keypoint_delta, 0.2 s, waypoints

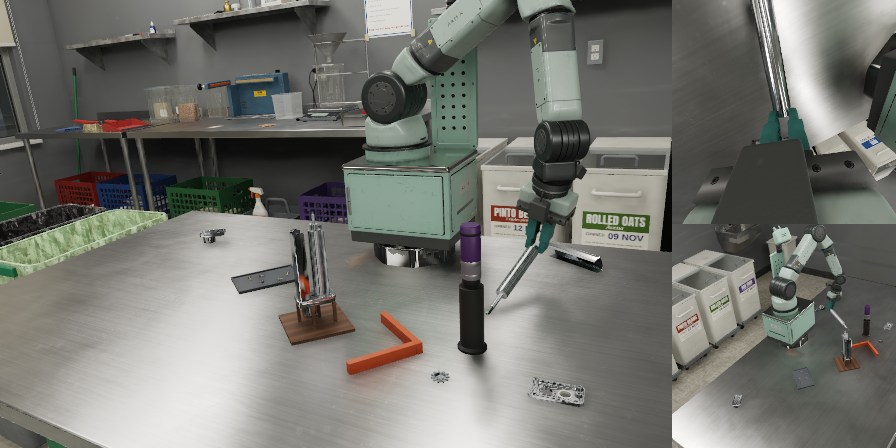R 367 390 1024, -6 95 30, -73 -25 63, 15. Camera 480, -3 29 96, 100 9 0

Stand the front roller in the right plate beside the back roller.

R464450478510497509514503499
